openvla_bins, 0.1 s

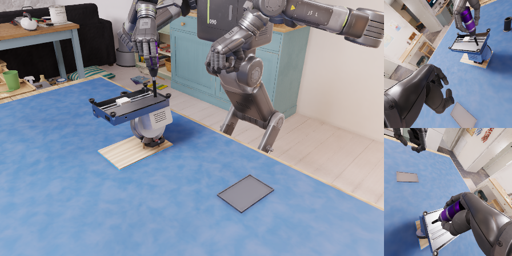R -127 -215 1023, 6 87 48, -6 49 -87, 27, tips 14 28 124, 25 70 125, 6 71 125, -10 43 56, -22 42 51. L 89 -149 883, 0 87 49, 99 -8 15, 3, tips 18 -33 106, 18 -60 108, 7 -43 74, -10 -40 66, -22 -39 59. Base. Camera 621, 0 -87 -49

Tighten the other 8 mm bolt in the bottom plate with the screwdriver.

127 128 128 128 116 119 33 128 128 128 128 128 128 128 128 128 128 128 128 128 128 128 128 128 128 128 128 128 9 128 128 128 128 128 128 128 128 128 128 128 128 128 128 128 128 128 128
